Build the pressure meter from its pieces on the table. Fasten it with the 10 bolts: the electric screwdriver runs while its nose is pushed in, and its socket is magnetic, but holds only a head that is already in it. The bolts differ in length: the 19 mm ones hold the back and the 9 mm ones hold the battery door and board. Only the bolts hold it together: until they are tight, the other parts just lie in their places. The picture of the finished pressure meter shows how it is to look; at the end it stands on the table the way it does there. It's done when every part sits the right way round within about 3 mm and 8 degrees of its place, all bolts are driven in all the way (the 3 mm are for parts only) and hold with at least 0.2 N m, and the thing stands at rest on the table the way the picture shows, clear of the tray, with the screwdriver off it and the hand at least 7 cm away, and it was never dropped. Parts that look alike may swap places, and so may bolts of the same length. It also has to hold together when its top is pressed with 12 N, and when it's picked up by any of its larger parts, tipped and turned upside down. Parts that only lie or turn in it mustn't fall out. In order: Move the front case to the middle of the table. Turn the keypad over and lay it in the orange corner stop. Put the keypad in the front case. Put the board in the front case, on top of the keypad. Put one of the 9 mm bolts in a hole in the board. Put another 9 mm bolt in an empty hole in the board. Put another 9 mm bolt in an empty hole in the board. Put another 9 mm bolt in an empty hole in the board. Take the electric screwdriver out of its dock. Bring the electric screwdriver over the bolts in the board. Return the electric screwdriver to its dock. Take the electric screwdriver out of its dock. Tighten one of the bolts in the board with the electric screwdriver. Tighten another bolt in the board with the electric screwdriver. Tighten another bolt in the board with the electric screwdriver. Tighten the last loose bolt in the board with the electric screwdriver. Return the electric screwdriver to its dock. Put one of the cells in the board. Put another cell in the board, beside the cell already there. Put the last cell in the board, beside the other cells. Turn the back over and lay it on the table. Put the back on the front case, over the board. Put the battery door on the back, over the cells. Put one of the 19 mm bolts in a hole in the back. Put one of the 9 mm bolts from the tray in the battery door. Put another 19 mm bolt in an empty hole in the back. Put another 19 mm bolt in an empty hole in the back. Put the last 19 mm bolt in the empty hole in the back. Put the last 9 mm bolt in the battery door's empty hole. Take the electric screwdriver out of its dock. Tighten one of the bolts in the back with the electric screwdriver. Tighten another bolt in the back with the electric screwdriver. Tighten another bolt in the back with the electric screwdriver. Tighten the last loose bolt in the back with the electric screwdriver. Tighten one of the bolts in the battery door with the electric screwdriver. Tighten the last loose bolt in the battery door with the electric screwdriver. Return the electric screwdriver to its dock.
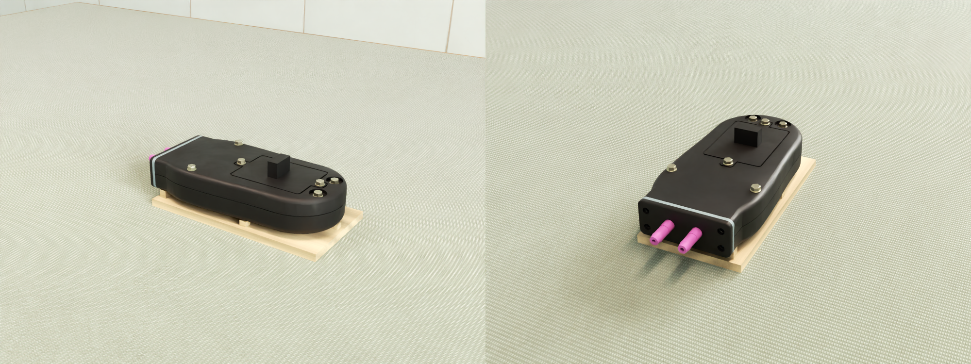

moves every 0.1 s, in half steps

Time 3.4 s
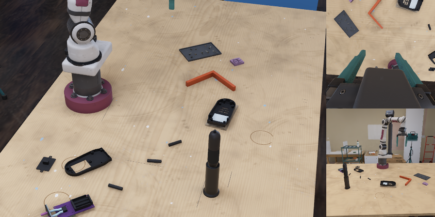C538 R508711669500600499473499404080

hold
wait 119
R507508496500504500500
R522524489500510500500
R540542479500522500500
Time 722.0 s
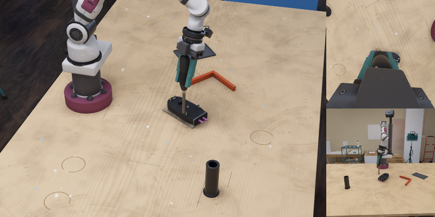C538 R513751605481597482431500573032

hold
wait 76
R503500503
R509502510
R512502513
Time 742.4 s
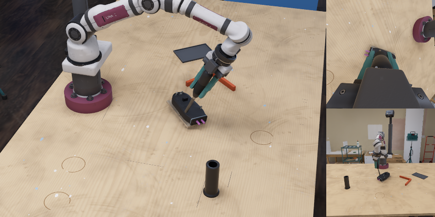C538 R525754598452587512438457566032

R507502496
R501492502
R499484503497500499500
R492478509491500492500
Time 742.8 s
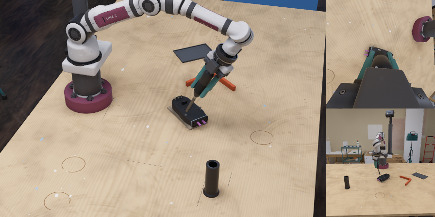C538 R525753598454588512438458566032

R488476521483500486500
R489478533480500481500
R494482542479500479500
R502488547479500479500
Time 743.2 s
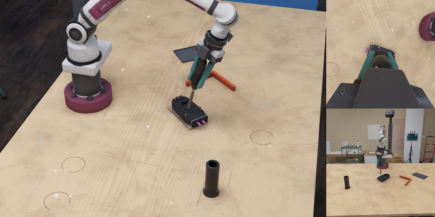C538 R523749605467594497433478571032

R507492550479500479500
R508494548479502479500
R507494544481502481500
R507496529488500487500
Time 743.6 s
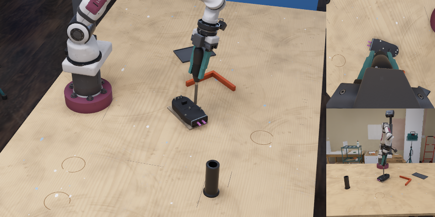C538 R524748615480597483432499573032

R506496513
hold
hold
hold
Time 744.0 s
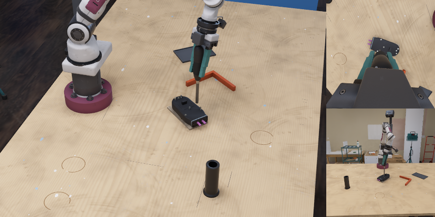C538 R525748616481597482432500573032

hold
hold
hold
hold
